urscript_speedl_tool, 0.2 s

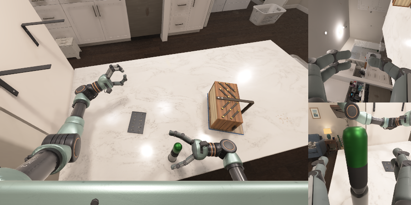R 86 616 164, -100 0 1, 1 0 100, 126, tips 0 -75 145, 12 74 147, -12 74 147. L -158 510 540, 85 -18 49, 19 98 2, 29, tips 0 24 129, 12 -23 130, -12 -23 130. Base. Head 0 56. Camera 785, 0 83 56, 100 0 0

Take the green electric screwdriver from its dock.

speedl(in_tool([0.002, -0.001, 0.150, 0.00, 0.00, 0.00]), a=5) # right
rq_move(0) # right
set_thumb([0.000, 0.000, 0.000]) # right
set_index([0.000, 0.000, 0.000]) # right
set_middle([0.000, 0.000, 0.000]) # right
speedl(in_tool([-0.002, 0.000, -0.001, 0.00, 0.00, 0.00]), a=5) # left
rq_move(195) # left
set_thumb([0.000, 0.000, 0.000]) # left
set_index([0.000, 0.000, 0.000]) # left
set_middle([0.000, 0.000, 0.000]) # left
set_base([0.000, 0.000, 0.00])
set_head([0.00, 0.00])
